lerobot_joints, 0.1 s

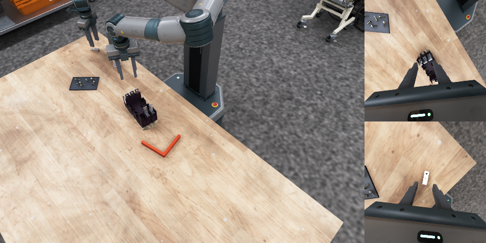R joints 68 64 -91 123 -110 78 121, 457 -341 73, -1 0 -100, -86 -50 0, 50. L joints 100 34 -109 112 93 -75 136, 554 149 206, 0 0 -100, -86 50 0, 50. Torso joints 743. Base. Camera 1005 968 1083, -41 -42 -81, -72 70 0
{"right_j1.pos": 68.0, "right_j2.pos": 64.2, "right_j3.pos": -91.5, "right_j4.pos": 122.9, "right_j5.pos": -109.8, "right_j6.pos": 77.6, "right_j7.pos": 120.8, "right_grip.pos": 39, "left_j1.pos": 100.4, "left_j2.pos": 34.5, "left_j3.pos": -109.2, "left_j4.pos": 112.0, "left_j5.pos": 92.7, "left_j6.pos": -74.5, "left_j7.pos": 135.6, "left_grip.pos": 39, "t1.pos": 742.9, "forward.pos": 0.0, "left.pos": 0.0, "turn_left.pos": 0.0}

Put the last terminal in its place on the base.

{"right_j1.pos": 66.2, "right_j2.pos": 63.7, "right_j3.pos": -92.0, "right_j4.pos": 122.0, "right_j5.pos": -111.8, "right_j6.pos": 76.0, "right_j7.pos": 120.9, "right_grip.pos": 39, "left_j1.pos": 100.4, "left_j2.pos": 34.5, "left_j3.pos": -109.2, "left_j4.pos": 112.0, "left_j5.pos": 92.7, "left_j6.pos": -74.5, "left_j7.pos": 135.6, "left_grip.pos": 39, "t1.pos": 743.0, "forward.pos": 0.0, "left.pos": 0.2, "turn_left.pos": 0.0}
